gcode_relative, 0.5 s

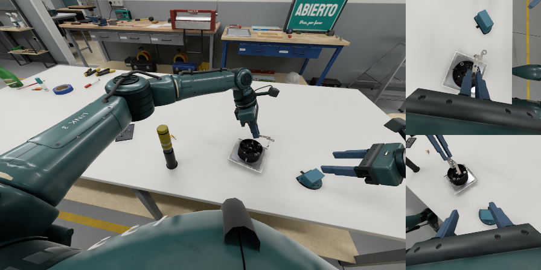R 415 -313 169, 45 48 -75, 74 -67 2, 70. L 518 -107 149, -14 -45 -88, -98 16 7, 9. Base. Camera 109 15 523, 69 13 -71, 18 -98 0

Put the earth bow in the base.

T2 G91 G1 X11.6 Y17.4 Z-23.1 A2.5 B-3.8 C-7.8 S0.5
